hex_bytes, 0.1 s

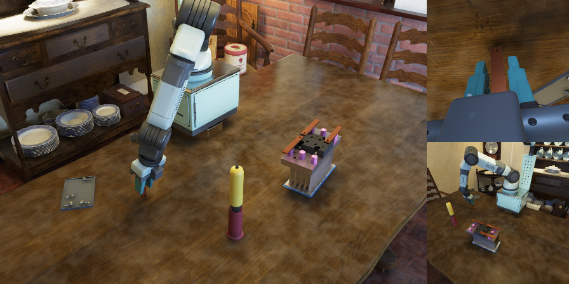R -214 827 1015, -25 95 20, -63 0 -78, 27. Camera 877, 0 55 84, 100 0 0

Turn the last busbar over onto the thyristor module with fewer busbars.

80F8047F480471D804B5C
